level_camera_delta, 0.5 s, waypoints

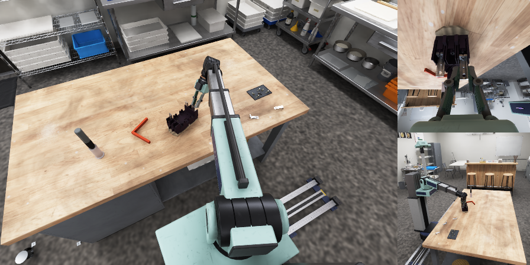R -18 772 742, -36 83 -42, 73 -2 -68, 17. Base. Camera 899, 0 82 58, 100 0 0

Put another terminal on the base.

R501503498500500500483 B500500500
